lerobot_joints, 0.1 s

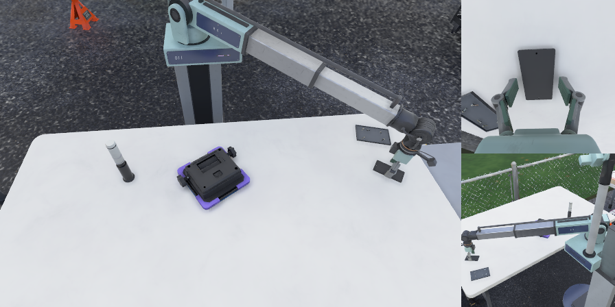R joints -51 81 280 280 0 -81 0, 686 782 25, 0 0 -100, 77 -63 0, 74. Torso joints 685. Base. Camera 1258 71 949, -61 5 -79, 9 100 0
{"j1.pos": -50.9, "j2.pos": 80.9, "j3.pos": 280.2, "j4.pos": 279.6, "j5.pos": 0.2, "j6.pos": -80.6, "j7.pos": 0.1, "grip.pos": 78, "t1.pos": 685.0, "forward.pos": 0.0, "left.pos": 0.0, "turn_left.pos": 0.0}

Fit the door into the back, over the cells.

{"j1.pos": -50.9, "j2.pos": 80.8, "j3.pos": 280.5, "j4.pos": 279.9, "j5.pos": 0.3, "j6.pos": -80.5, "j7.pos": 0.0, "grip.pos": 78, "t1.pos": 685.1, "forward.pos": 0.0, "left.pos": 0.0, "turn_left.pos": 0.0}
